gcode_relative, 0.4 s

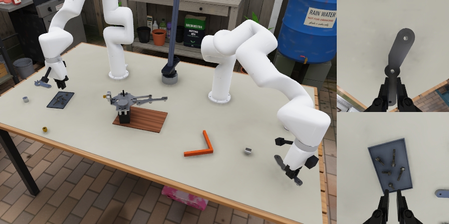R 386 -494 88, 0 0 -100, 0 -100 0, 15. L 527 717 69, 1 1 -100, -78 63 0, 14. Camera 1286 499 881, -72 -28 -64, -37 93 0

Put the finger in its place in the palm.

T1 G91 G1 X-0.3 Y-0.4 Z-0.2
T2 G91 G1 X-1.0 Y0.2 Z-0.6 A0.0 B0.0 C0.0 S0.0
